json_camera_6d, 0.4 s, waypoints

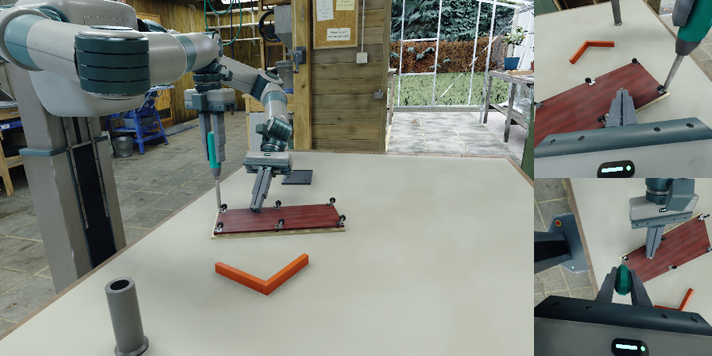R -132 -55 955, 5 95 30, 81 14 -57, 28. L -29 74 974, -23 82 -53, -94 -5 33, 2. Base. Camera 1156, -5 -95 -30
{"right": {"position": [-0.132, -0.055, 0.955], "rotation": [0.581, -0.272, 0.767, 0.812, 0.138, -0.567], "gripper": 0.028}, "left": {"position": [-0.029, 0.074, 0.974], "rotation": [-0.242, -0.572, -0.784, -0.943, -0.054, 0.329], "gripper": 0.002}, "base": [0.000, 0.000, 0.000]}

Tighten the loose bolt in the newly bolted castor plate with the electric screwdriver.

{"right": {"position": [-0.131, -0.054, 0.961], "rotation": [0.581, -0.272, 0.767, 0.813, 0.139, -0.566], "gripper": 0.000}, "left": {"position": [-0.028, 0.080, 0.976], "rotation": [-0.244, -0.564, -0.789, -0.943, -0.054, 0.329], "gripper": 0.000}, "base": [0.000, 0.000, 0.000]}
